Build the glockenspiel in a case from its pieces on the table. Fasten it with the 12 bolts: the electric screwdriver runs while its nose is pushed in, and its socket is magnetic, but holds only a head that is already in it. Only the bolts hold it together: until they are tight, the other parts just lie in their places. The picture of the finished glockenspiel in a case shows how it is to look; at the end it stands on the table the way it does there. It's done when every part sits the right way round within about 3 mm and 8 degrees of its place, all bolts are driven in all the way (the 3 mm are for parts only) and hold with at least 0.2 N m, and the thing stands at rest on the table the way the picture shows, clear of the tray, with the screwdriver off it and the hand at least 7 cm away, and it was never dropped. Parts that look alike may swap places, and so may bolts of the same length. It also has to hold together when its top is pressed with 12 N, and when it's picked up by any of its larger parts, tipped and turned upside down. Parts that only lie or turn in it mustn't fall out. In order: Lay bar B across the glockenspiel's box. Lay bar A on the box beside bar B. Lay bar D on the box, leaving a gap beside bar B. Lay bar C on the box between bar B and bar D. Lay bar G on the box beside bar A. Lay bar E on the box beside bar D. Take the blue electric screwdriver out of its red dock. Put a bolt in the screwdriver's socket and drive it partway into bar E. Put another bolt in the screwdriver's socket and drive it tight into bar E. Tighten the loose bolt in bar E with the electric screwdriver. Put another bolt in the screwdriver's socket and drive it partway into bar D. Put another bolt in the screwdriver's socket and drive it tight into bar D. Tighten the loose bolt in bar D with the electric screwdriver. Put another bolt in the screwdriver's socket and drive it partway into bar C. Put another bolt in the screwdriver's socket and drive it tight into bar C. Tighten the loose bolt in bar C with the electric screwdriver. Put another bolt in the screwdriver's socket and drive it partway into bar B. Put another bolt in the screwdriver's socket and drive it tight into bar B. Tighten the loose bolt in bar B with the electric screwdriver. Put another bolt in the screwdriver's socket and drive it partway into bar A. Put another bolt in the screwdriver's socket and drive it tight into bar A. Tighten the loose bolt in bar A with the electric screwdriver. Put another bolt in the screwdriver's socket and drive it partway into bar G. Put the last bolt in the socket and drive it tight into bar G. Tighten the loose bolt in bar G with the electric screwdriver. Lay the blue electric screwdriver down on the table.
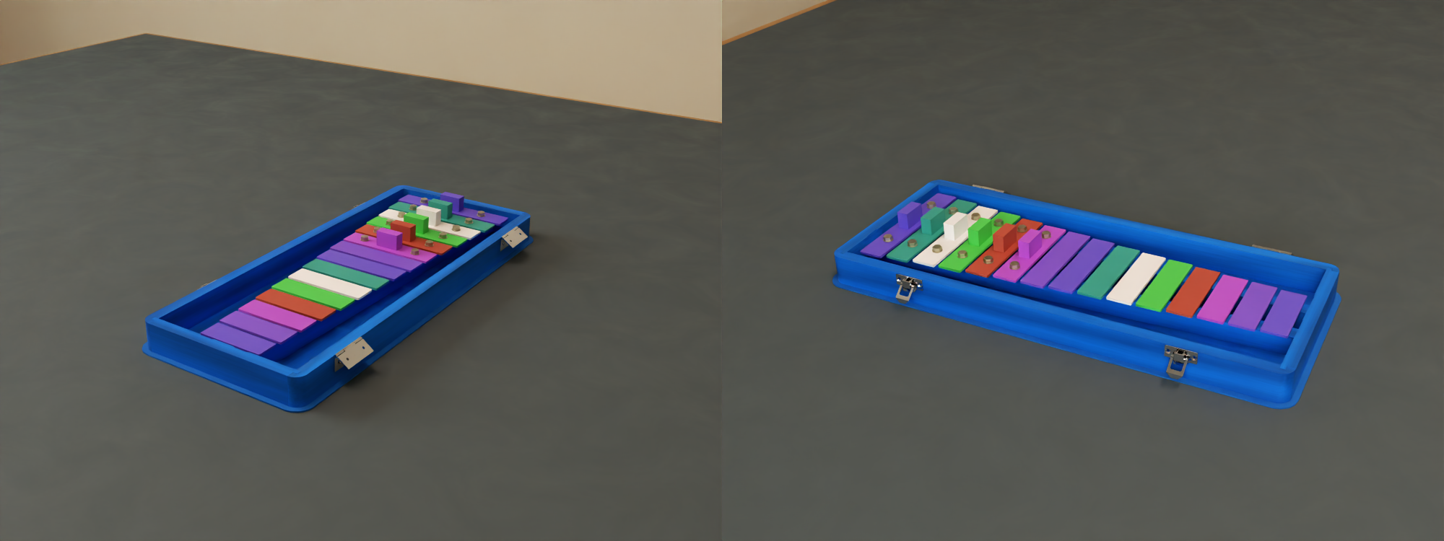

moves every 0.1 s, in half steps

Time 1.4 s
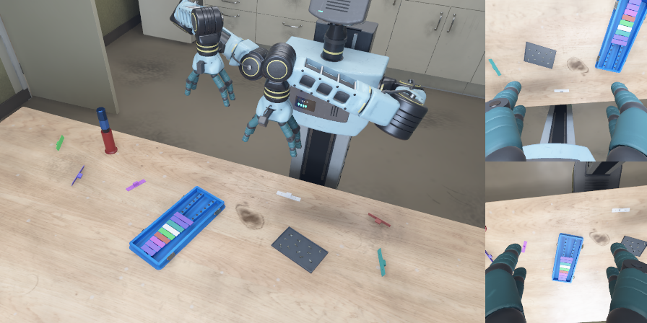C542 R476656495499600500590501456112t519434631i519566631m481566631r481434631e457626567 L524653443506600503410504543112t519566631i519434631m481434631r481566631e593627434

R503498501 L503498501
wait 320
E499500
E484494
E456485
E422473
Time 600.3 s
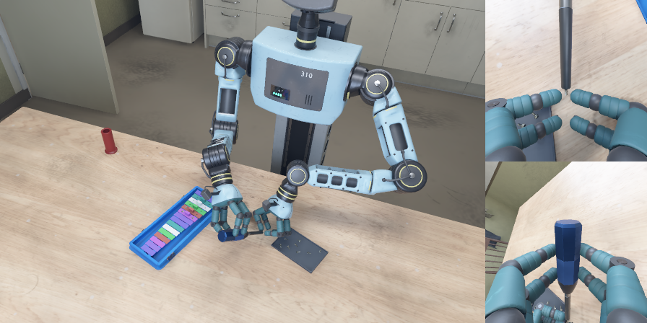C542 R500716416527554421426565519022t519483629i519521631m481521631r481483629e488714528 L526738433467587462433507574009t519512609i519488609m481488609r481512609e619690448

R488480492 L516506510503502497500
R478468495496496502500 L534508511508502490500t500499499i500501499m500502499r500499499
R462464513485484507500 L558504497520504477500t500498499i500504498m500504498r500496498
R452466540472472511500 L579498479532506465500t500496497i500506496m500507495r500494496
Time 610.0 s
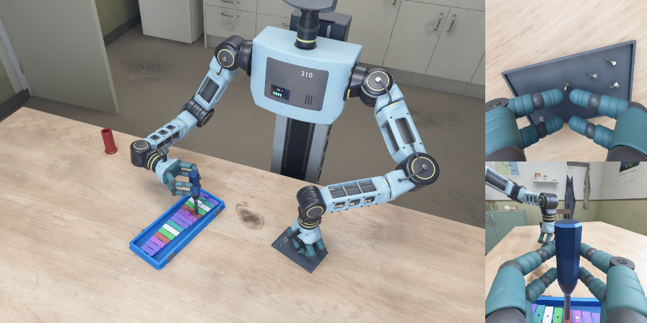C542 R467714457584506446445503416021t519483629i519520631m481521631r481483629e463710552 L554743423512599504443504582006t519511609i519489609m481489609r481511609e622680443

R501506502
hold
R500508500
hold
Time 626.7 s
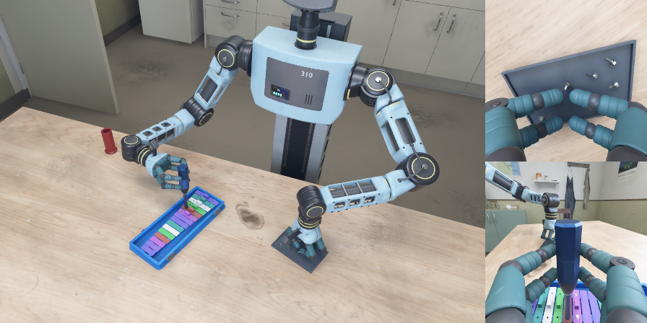C542 R457715464584506445445502416022t519483628i519521631m481521631r481483629e462709552 L554743423512599504443504582006t519511609i519489609m481489609r481511609e622680443

R501496502 L500510500500506500500
R501486502 L499516498500510500500
R501474502 L499520498
R501464502 L500516500498506501500
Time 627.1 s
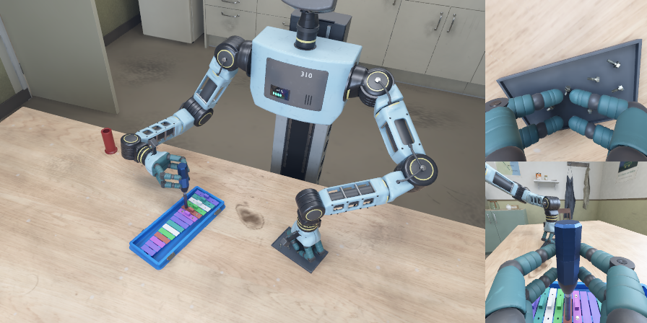C542 R457712464584506445445502416022t519483629i519521631m481521631r481483629e462709553 L554745423512599504447504584006t519511609i519489609m481489609r481511609e621681443

R501448502
R503450503 L503504503
R503466501
hold
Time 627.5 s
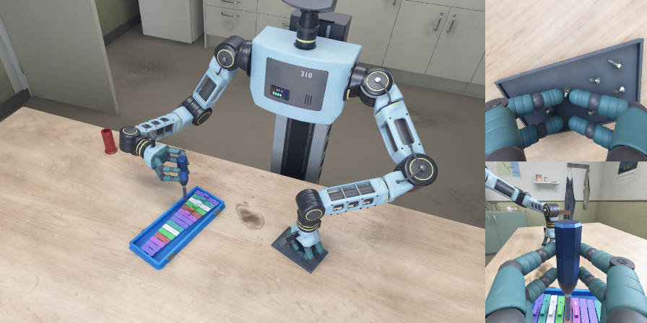C542 R457706464584506445445502416022t519483629i519521631m481521631r481483629e461708553 L554746423512599503447504585006t518511609i519489609m481489609r481511609e621681443

hold
hold
hold
Li500499501
hold
hold
hold
hold
Lt500501501
hold
hold
Li500499502
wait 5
Lt500501501i500498502
Lt500496501i500504501m500505500r500495500
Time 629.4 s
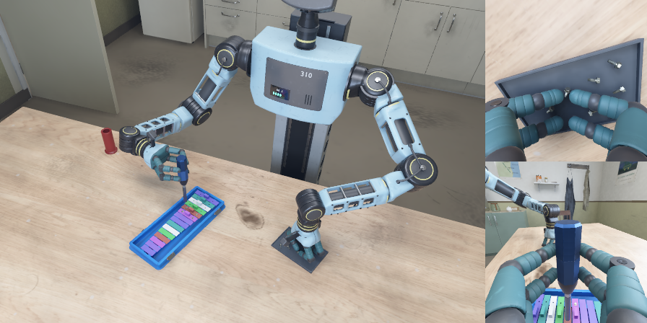C542 R457705464584506445445502416022t519483629i519521631m481521631r481483629e460708553 L554746423512599502447504585005t518511609i519489609m481489609r481511609e622681443

Lt500495500i500505500
Lt500495500m500505500r500495500
Lt500499499i500501499m500501499r500499499
Lt500497499i500504498m500505497r500495497
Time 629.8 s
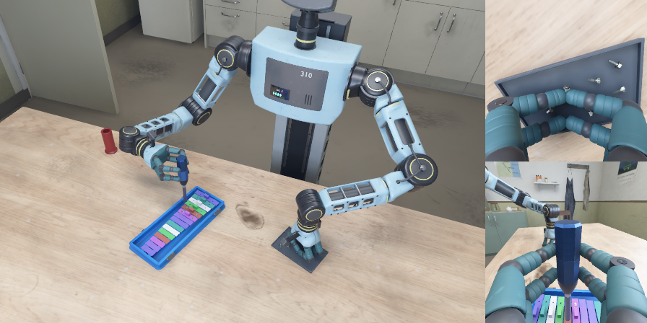C542 R457705464584506445445502416022t519483629i519521631m481521631r481483629e460708553 L554746423512599503447504585000t518506608i519493608m481493609r481507609e622681443

Lt500497498i500505497m500506496r500495496
hold
Li500503499m500504498r500496498
Li500503498m500504497r500496497
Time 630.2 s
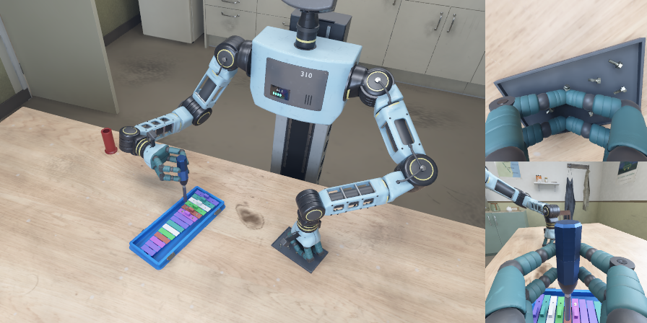C542 R457705464584506445445502416022t519483629i519521631m481521631r481483629e460708553 L554746423512599503447504585000t518505608i519495608m481494609r481506609e622681443

Li500504498m500505496r500495497
Lt500498498i500505497m500506495r500494496
hold
Lt500497498i500506496m500507495r500493495
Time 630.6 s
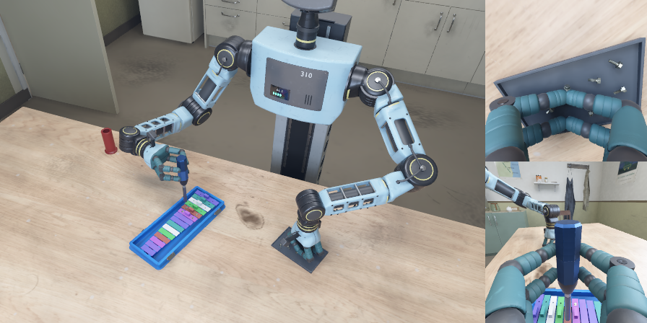C542 R457705464584506445445502416022t519483629i519521631m481521631r481483629e460708553 L554746423512599503447504585000t518505608i519495608m481494609r481506608e622681443

L501498502t500496498
L501496502i500507495m500508494r500492494
L501494502t500496497
L503492501
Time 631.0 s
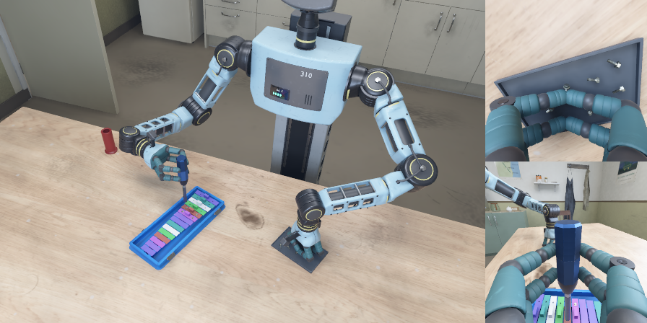C542 R457705464584506445445502416022t519483629i519521631m481521631r481483629e460708553 L554746423512599503447504585000t518505608i519495608m481495609r481505608e622681443

L503490501
L503488501
L500484500
L500484500
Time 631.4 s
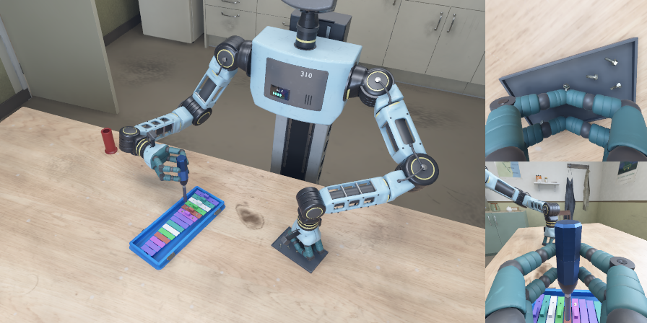C542 R457705464584506446445502416022t519483629i519521631m481521631r481483629e460708553 L554744423512599503447504585000t518505608i519495608m481495609r481505608e622680443

L500484500
L503486501
hold
hold
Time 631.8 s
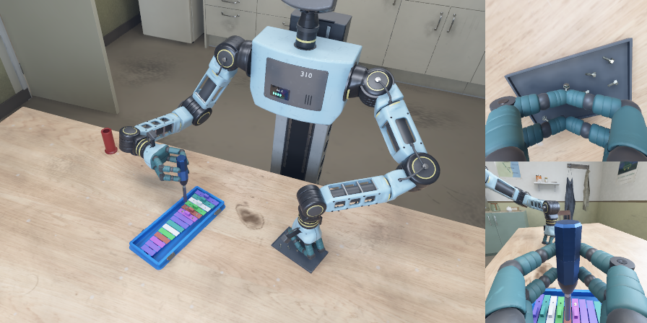C542 R457705464584506446445502416022t519483629i519521631m481521631r481483629e460708553 L554742423512599503447504585000t518505608i519495608m481495609r481505608e622680443

hold
L501500502
hold
Le497492495
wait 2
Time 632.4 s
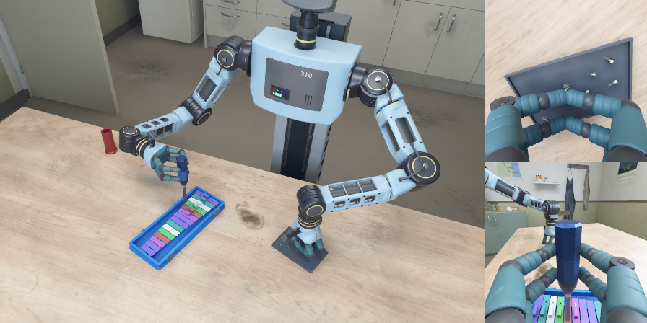C542 R457705464584506445445502416022t519483629i519521631m481521631r481483629e460708553 L554742423512599503447504585000t518505608i519495608m481495609r481505608e622679442

hold
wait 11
R504498498502500499500 L499494503
R515498484506504495500 L494478505498500505500
R530500464516510488500 L481466511492498512500
